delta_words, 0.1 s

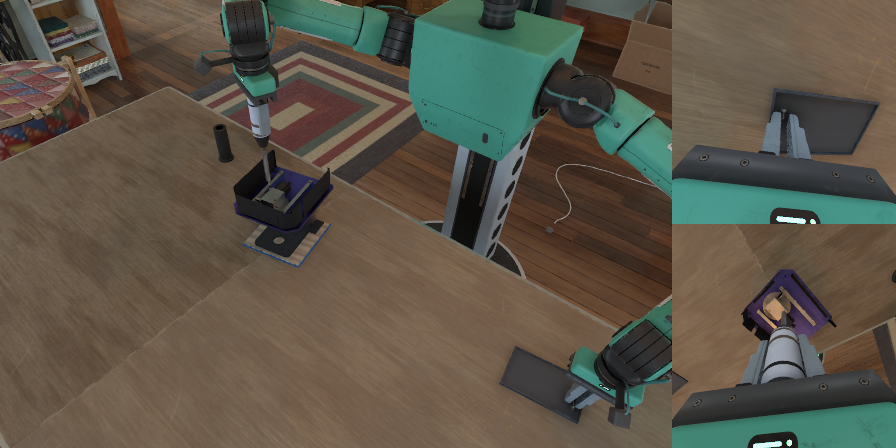R -166 539 845, 0 100 0, -47 0 88, 36. L 437 866 399, -14 99 9, -83 -16 53, 9. Base. Camera 883, -1 70 71, 100 2 0

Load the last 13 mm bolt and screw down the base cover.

R right 1 tipaway 0 close 10 L left 2 down 4 away 1 tipnear 4 tipright 6 open 1 B500500500
